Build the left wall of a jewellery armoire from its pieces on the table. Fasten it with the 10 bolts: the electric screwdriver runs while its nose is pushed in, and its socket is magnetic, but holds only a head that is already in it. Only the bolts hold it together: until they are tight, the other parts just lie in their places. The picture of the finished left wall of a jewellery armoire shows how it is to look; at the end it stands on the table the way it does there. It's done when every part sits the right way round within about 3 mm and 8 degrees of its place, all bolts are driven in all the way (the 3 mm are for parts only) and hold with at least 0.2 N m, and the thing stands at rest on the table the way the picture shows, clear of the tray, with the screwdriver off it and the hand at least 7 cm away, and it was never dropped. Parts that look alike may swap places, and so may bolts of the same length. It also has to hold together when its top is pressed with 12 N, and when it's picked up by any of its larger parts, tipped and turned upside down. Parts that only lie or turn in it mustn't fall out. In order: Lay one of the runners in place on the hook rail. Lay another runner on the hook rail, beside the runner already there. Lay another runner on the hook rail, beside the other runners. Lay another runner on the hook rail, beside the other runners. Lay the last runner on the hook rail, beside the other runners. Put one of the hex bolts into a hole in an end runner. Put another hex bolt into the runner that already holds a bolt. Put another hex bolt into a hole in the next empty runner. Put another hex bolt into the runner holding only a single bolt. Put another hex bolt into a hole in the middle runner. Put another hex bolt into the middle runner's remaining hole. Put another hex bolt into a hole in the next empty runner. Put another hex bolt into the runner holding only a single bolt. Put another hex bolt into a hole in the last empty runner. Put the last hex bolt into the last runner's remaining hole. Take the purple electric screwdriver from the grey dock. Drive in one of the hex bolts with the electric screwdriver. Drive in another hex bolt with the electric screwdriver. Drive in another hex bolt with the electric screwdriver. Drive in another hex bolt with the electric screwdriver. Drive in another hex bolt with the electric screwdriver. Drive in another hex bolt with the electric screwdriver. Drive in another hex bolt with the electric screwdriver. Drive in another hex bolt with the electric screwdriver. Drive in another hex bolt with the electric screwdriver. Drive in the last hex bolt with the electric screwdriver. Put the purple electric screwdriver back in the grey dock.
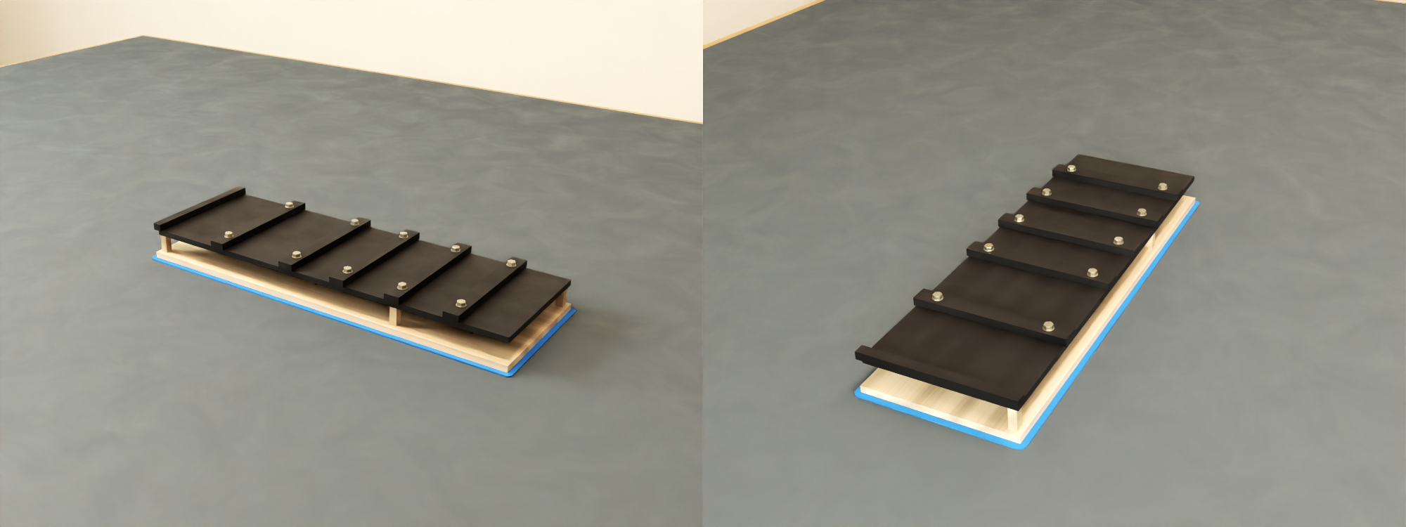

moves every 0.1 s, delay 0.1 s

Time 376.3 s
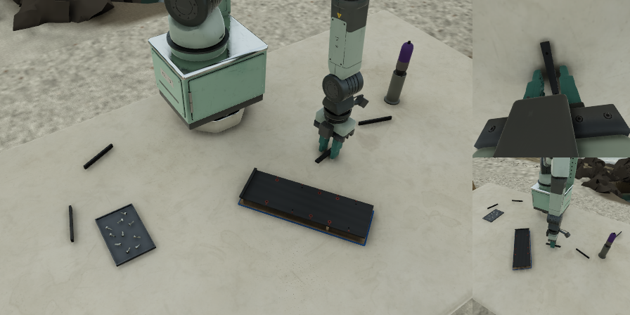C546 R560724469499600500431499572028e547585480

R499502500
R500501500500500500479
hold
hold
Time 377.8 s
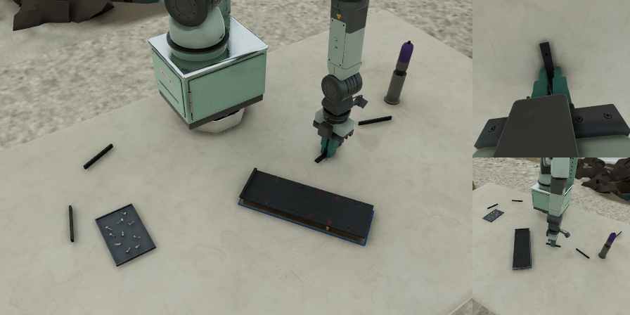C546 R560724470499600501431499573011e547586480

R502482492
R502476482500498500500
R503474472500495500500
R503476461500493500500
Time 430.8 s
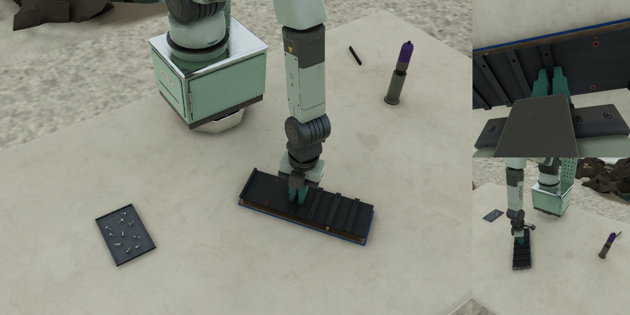C546 R534718424500600500408500539011e520583448

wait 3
R499501500500500500514
R499501500500500500511
hold
hold
R501501500
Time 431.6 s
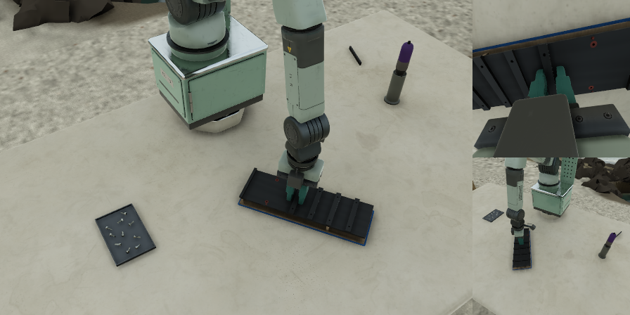C546 R534718424500600500408500539022e519582448

R500498500
R500495501500500500507
R500490503500499500500
R502485506500498500500
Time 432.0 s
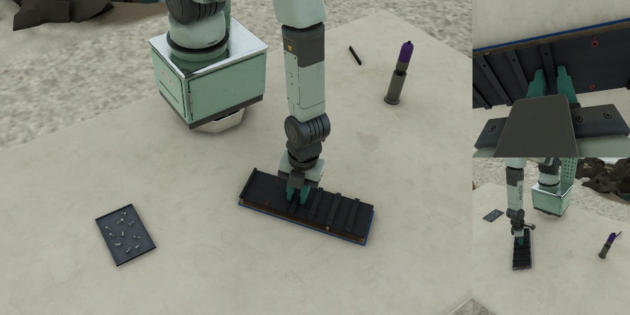C546 R534717425500600500408500539027e519582448

R505483516500497500500
R508484530500496500500
R511485541500495500500
R514486548500495500500
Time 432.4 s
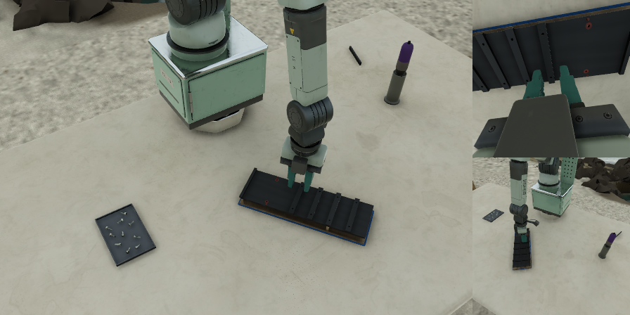C546 R536710434500600500406500535028e521573457

R515488552501495500500
R515491554501495500500
R514494552500495501500
R514497551500496500500
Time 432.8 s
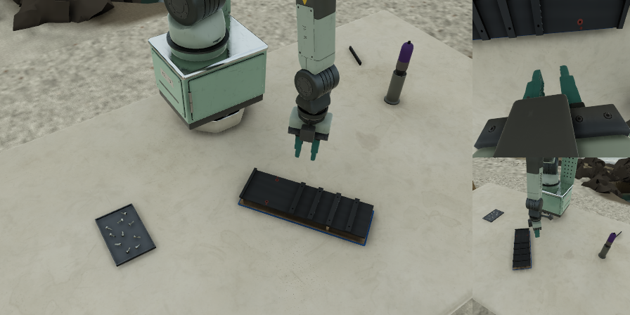C546 R542706453500600500404500528028e526568468

R513499550500496500500
R514499551500495500500
R515499553500495500500
R513498553501495500500
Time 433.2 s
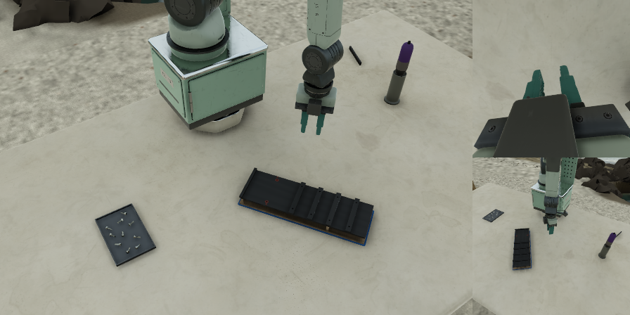C546 R547705474500600500402500522028e533566484

R513499552501495500500
R512501550500495500500
R513501550500495500500
R515501551501495500500
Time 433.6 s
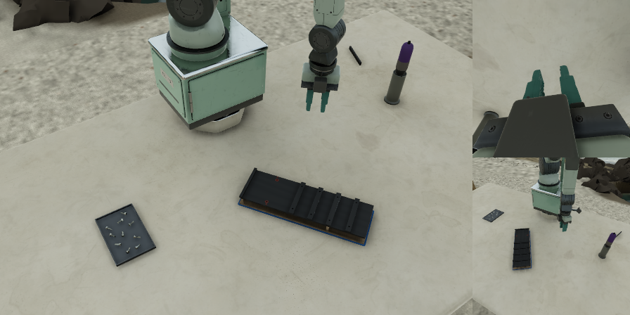C546 R553704496499600500401499515028e538566501

R516501551501495500500
R517503551500495500500
R517504552500495500500e501507542
R515503554500495500500
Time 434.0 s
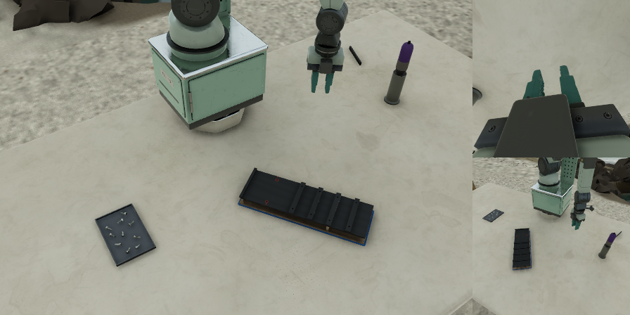C546 R560705520499600500400499507028e540568525

R514502554500495500500
R515503554500496500500
R516503553501496500500
R517503555501495500500
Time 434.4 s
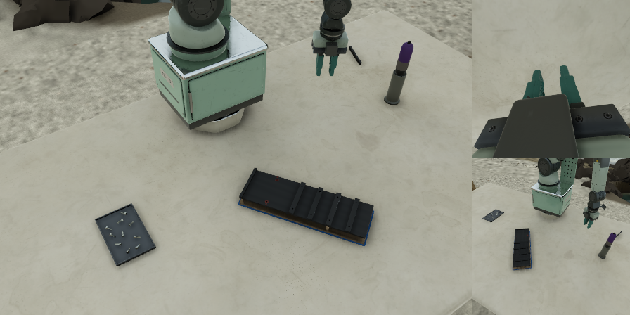C546 R566707543499600499400499500028e538572543

R517504553500495499500
R515506552500495499500
R513508550500495500500
R513508549500495500500
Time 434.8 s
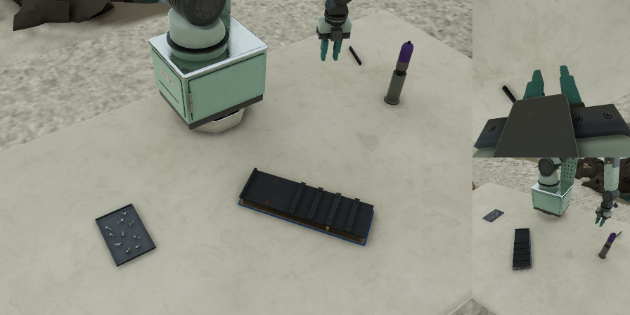C546 R572708562499600499400499494028e535577554

R512507544500495500500
R510506536501495500500
R507506528501496499500
R505506520501496499500
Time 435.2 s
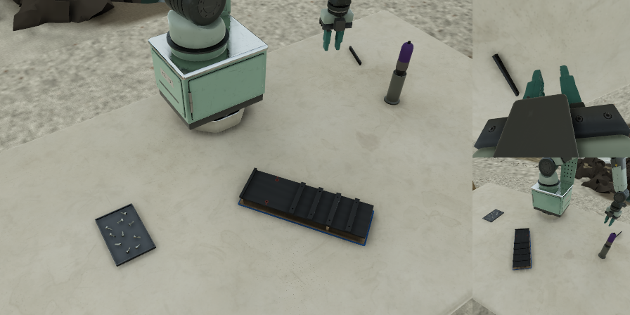C546 R577711581499600499401499486028e534586564

R502505511
R501502505500499500500
hold
hold
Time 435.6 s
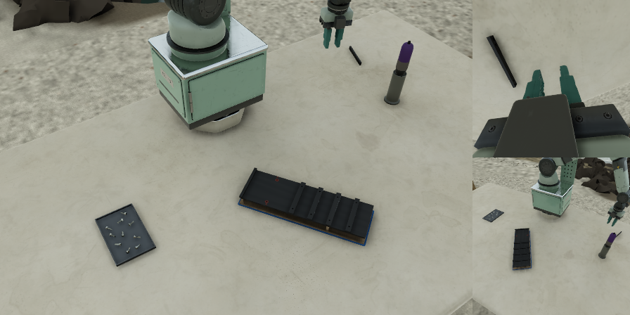C546 R578713587499600500402499483028e534589567

hold
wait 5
R501500500
R508501500
R516502499
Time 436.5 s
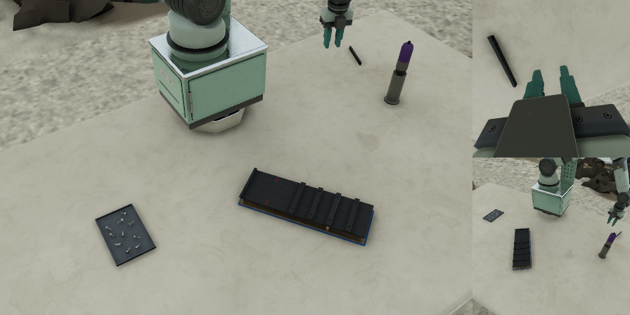C546 R579713587499600500402499483028e534589567

R524503498
R529504498
R532507498
R531509499
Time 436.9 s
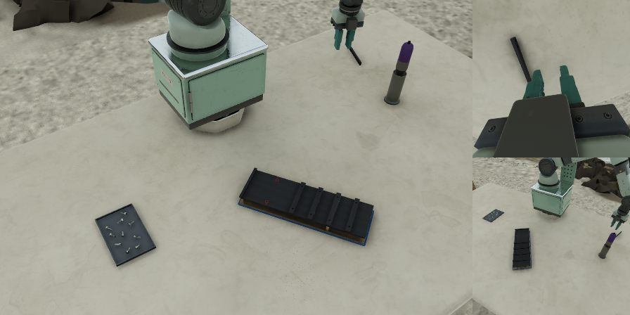C546 R590715586499600499401499483028e538594566

R526512500
R518515501
R510515501
R502511500
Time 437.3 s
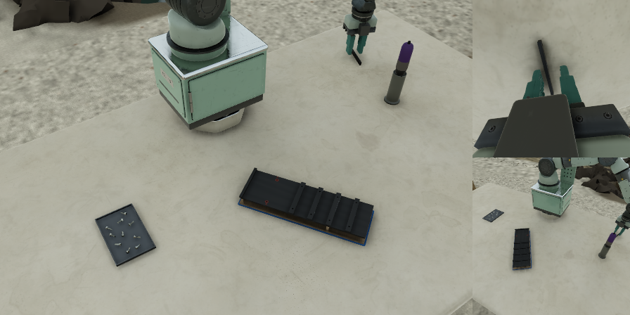C546 R599720586499600499402499483028e544605564

R498506500
R496503500
R495500500
R494499500
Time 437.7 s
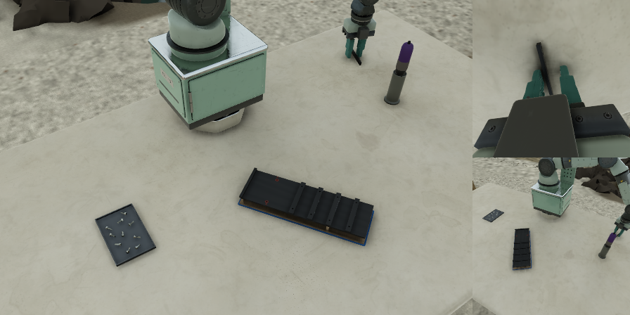C546 R598723586499600500402499483028e544607565

R494498500
R495498499
R499500499
R503502500
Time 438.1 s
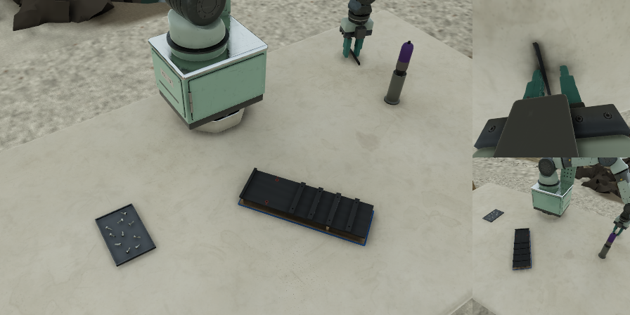C546 R596722586500600500402499483028e543605565

R505503501
R505504501
R504504501
R502503500
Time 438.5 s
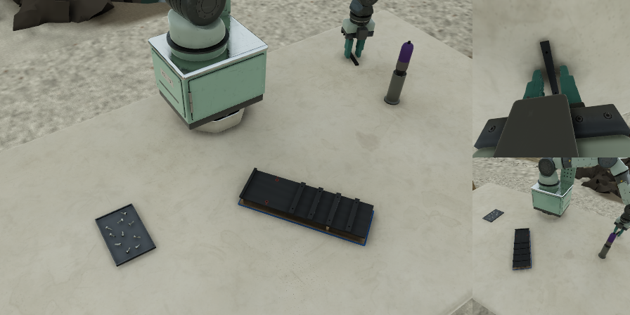C546 R598723586499600500402499483028e544607565

hold
R500501500
R500501501500500500479
hold
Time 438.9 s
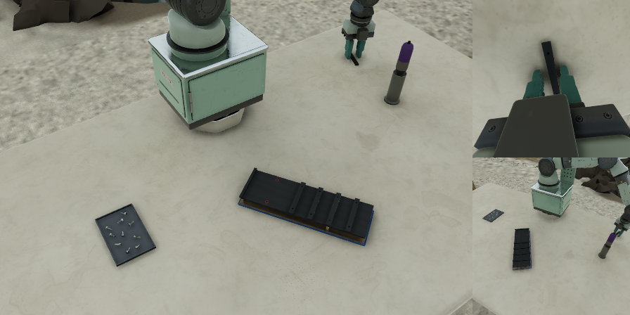C546 R598724586500600500402499483028e544608565

hold
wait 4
R500500500500500500490
hold
hold
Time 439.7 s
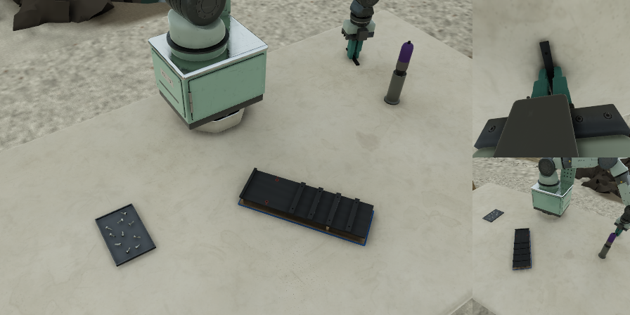C546 R598724586500600499402499483011e544608565

hold
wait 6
R500499499
R498492496
R496485492
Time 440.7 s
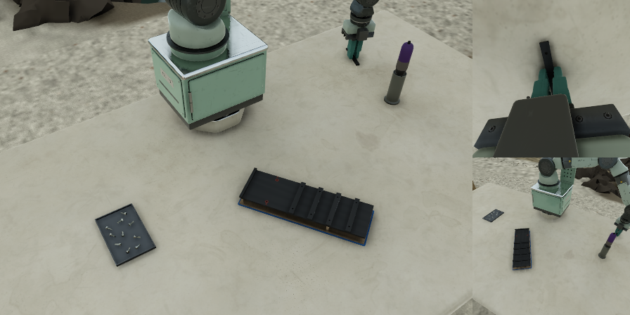C546 R598724586499600499402499483011e544608565

R490479482500501500500
R484477470500502500500
R480478461500504500500
R477481457500505501500
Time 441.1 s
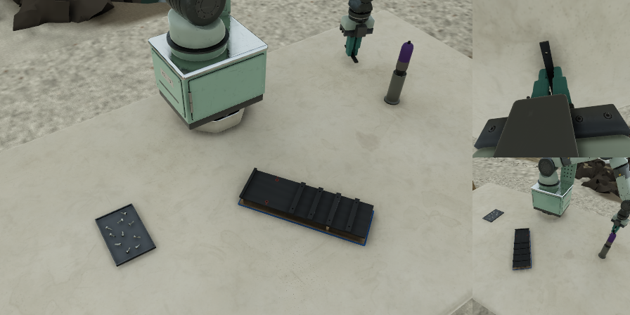C546 R593715577500600500401500485011e543597561

R476484455500505501500
R475486456500505501500
R475489455499505501500
R476490454499505500500
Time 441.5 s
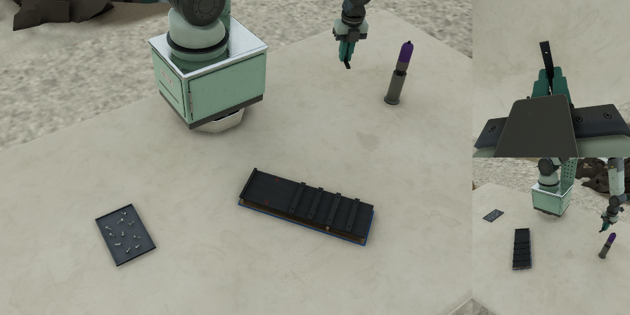C546 R583708558499600500400499492011e541582551

R477492452499505500500
R476493452500504500500
R475495451500504501500
R475496451500505501500
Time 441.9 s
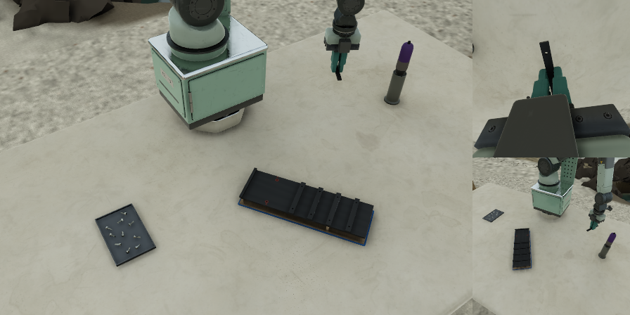C546 R573705538500600500400500498011e540573539

R476496452500505500500
R476495452500505500500
R477495452500505500500
R476496451499505501500
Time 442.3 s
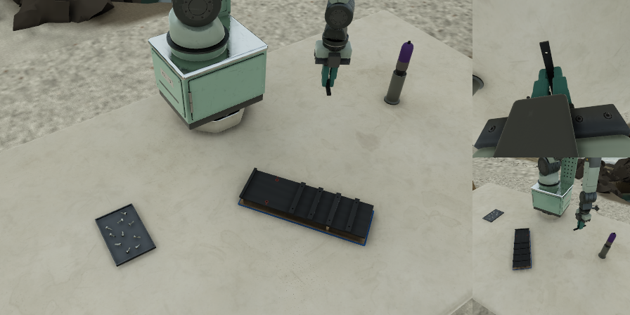C546 R563703518500600501400500506011e539567523

R476498451499505501500
R475500451500505500500
R476500452500505500500
R477499453500505500500
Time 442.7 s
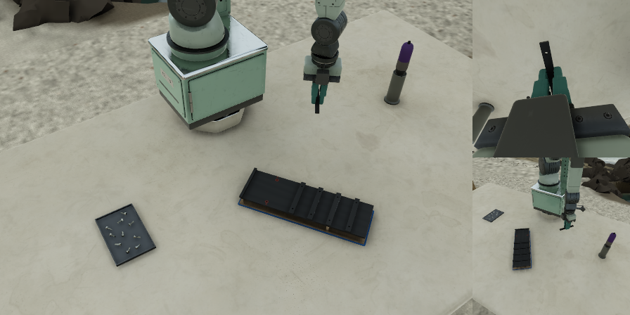C546 R553703497500600501401499513011e537564505

R475499453500505500500
R473499452500505500500
R474501454499505500500
R475503454499505501500
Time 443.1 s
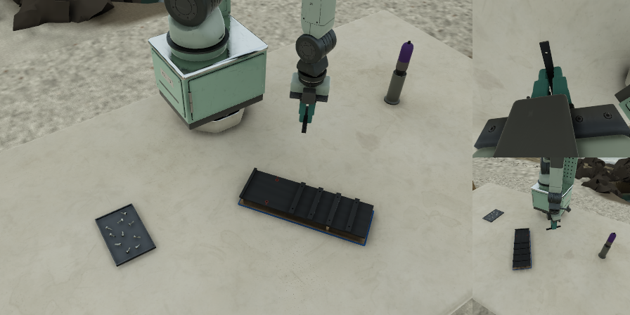C546 R541702475500600501402500521011e529563482

R476505453500505501500
R477506453500505500500
R476506453500505500500
R475507454499505500500
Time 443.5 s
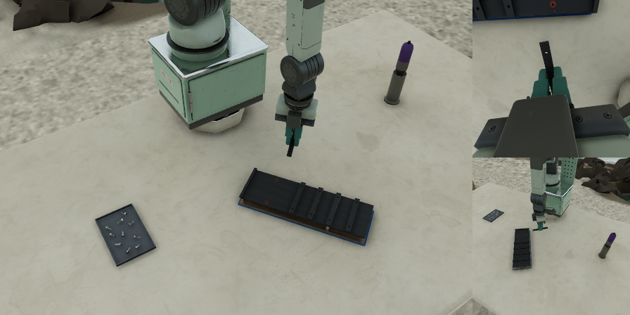C546 R532704458500600501404499527011e523565470

R474510454499505500500
R475513456500505500500
R481515464500505500500
R486517472500505500500
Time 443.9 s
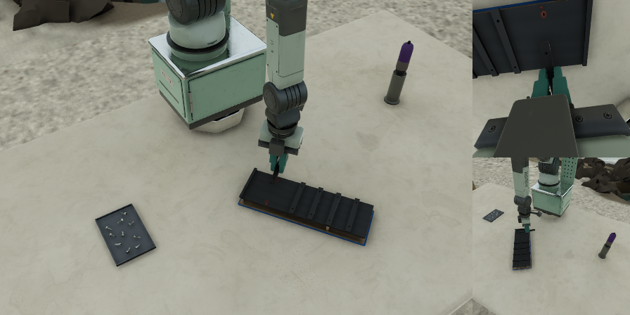C546 R521710437500600501406499535011e512571452

R491516483499504500500
R495513491
R498507497500501500500
R499502499
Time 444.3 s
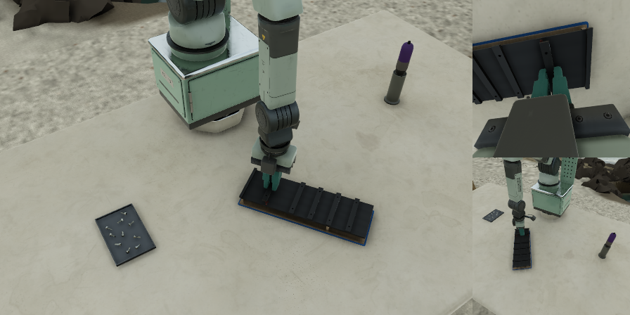C546 R518715432500600500408500539011e511576447

R500500500
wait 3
R501501499
R502501497
R502502497
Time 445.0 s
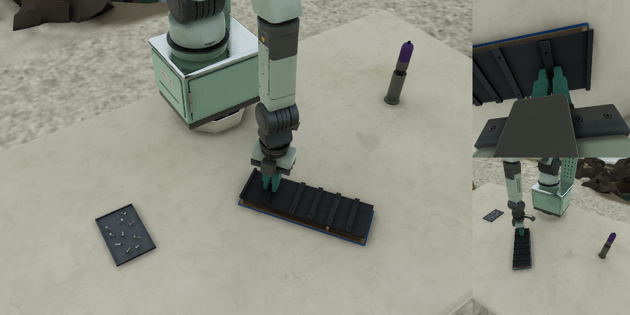C546 R519716432500600501408499539011e511577447

R501504498
R500504499
R499503500
R500503500
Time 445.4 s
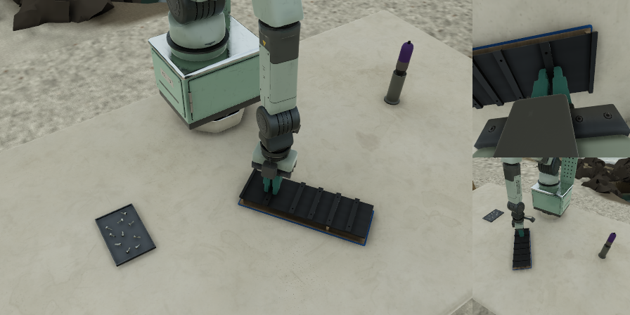C546 R519717431500600501408499539011e511578446

R500503500
R500502500
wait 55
R500499499
R500499499500500500514
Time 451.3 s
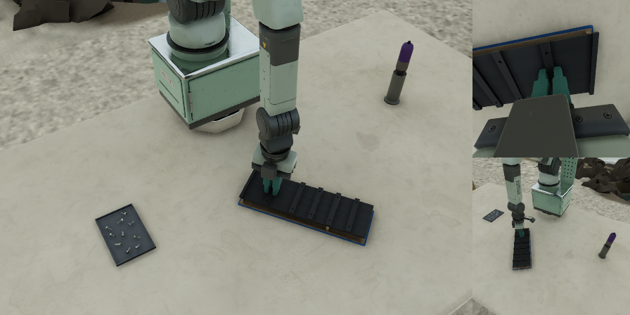C546 R519718431500600501408499539011e511579445

R500499499500500500512
hold
hold
R500498500
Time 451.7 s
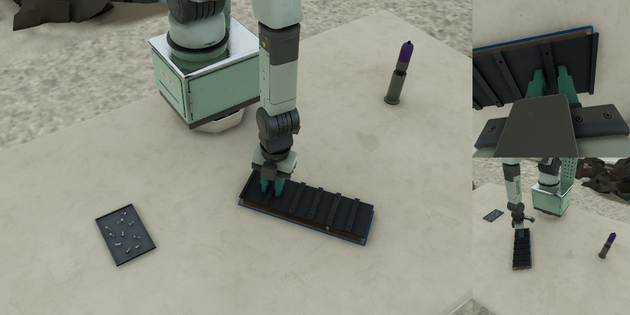C546 R519717431500600501408499539023e511579445

R500496501
R499491501500502500500
R496484499501505499500
R487480495503507498540
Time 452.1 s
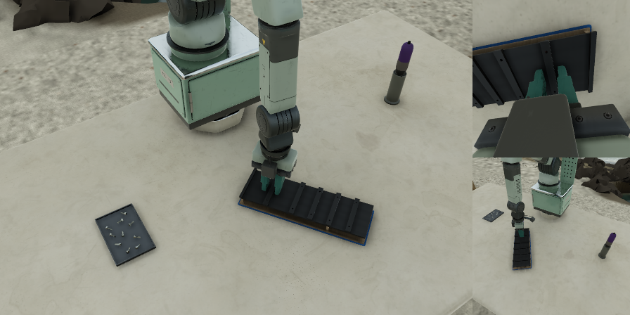C546 R519715431500600501409499541023e509575447

R474480492505510498540e459484494
R464483490505512497540
R458485487505512497540
R453488485505512497540
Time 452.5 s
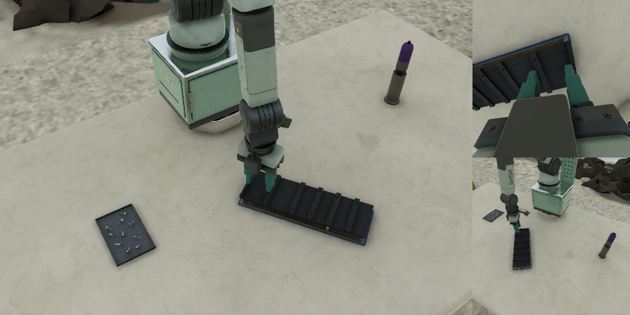C546 R509707428503600506415500552050e496571445

R452492485505512496530
R451495485505512496500
R451496485505512496500
R452498486504512496500
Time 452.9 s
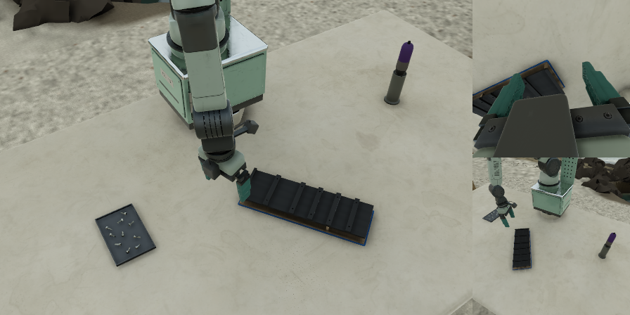C546 R489703422510599512425500566094e474569442

R452501487504512496500
R453504487504512496500
R450507485504512496500
R452508486503512495500
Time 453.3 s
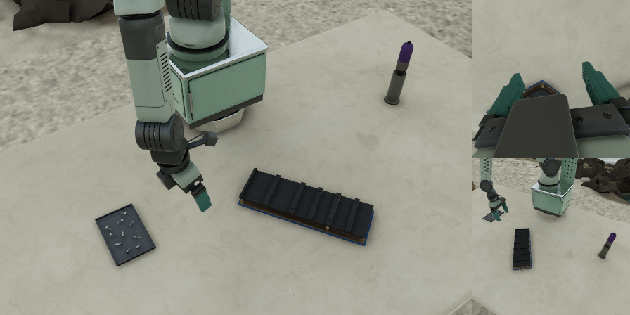C546 R469703416519597516438499579094e455573441

R452509487503512495500
R453509486503512495500
R454509484502512495500
R457510484502512495500
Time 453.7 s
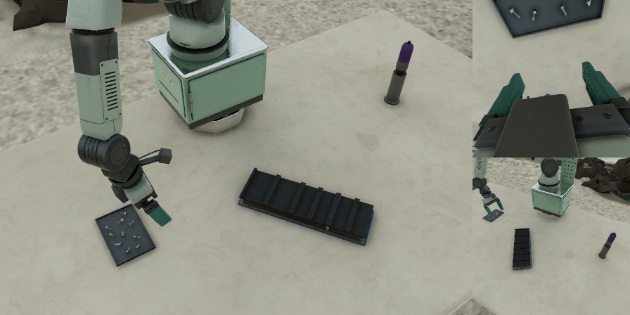C546 R449707410529594516453499588094e439581441

R464511486502512495500e470525502
R473511490502510496500
R481510495501509496500
R490508497500506497500
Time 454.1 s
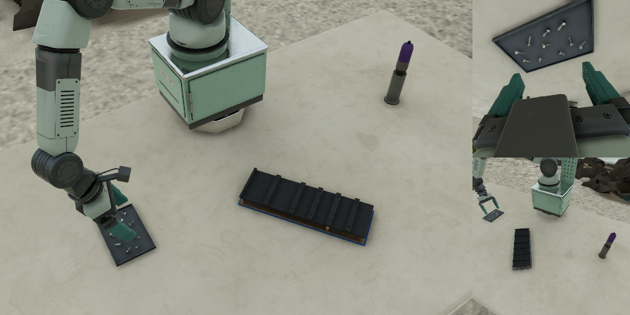C546 R432712404539591513469499595094e426593441

hold
hold
hold
hold
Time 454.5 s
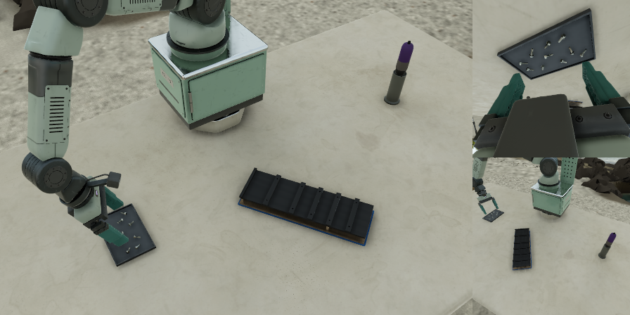C546 R430713404541590511473500596094e424594442

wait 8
R500496501
R501492502501500500460
R501490504501497498460
R502490506501494495460
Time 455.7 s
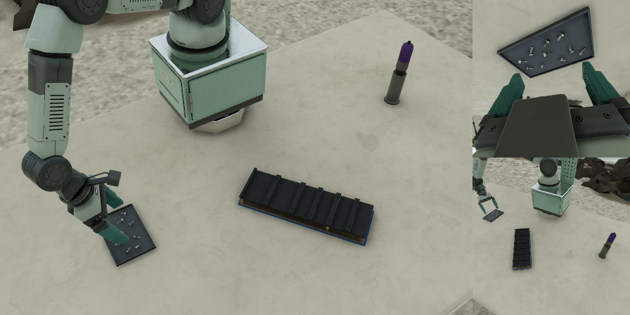C546 R431712404541590512473500596094e425593442

R504492507503490492500
R506496508504487490460
R506500508505485489465
R505503508506485489500
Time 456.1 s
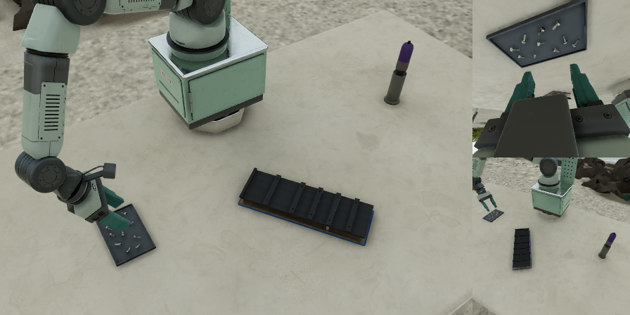C546 R432708407549584523458500591044e422597442

R505505506506485490500
R504506505506485490500
R504507505507485490500
R503508505508485490500
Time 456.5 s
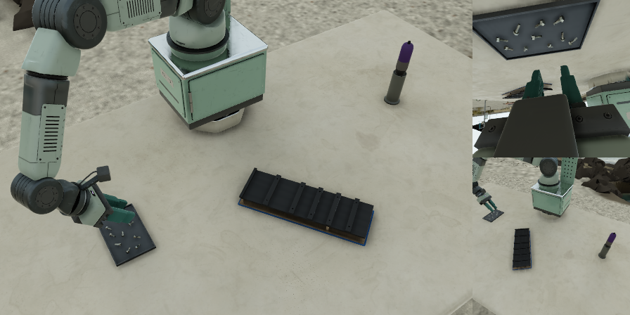C546 R434710410553575539441500581030e422606439

R502508505509485491500
R501508504509485492500
R501508502508487494500
R501508501506490495500
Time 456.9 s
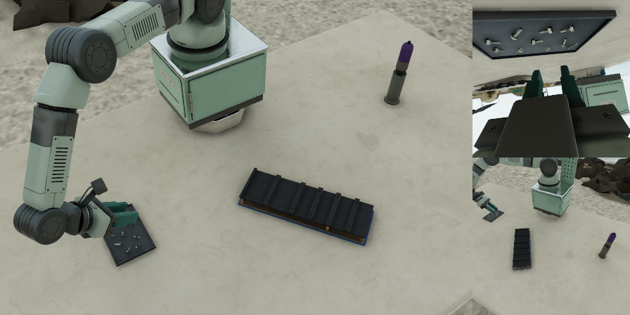C546 R435713411552562559425500566030e425622433

R500506501504494497500
hold
hold
hold
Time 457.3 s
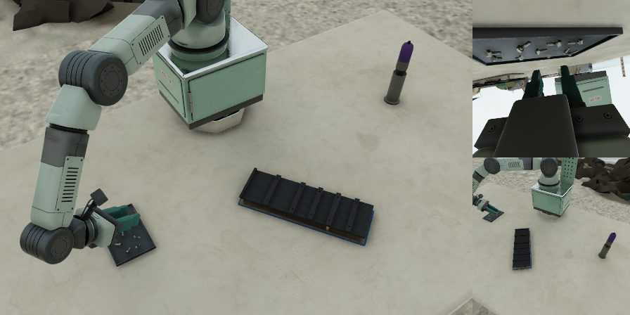C546 R435716412548555568419500558030e428631431

hold
R500500500500500500481
R500502500
R499504500500499500500
R499505499
R499505499500499500500
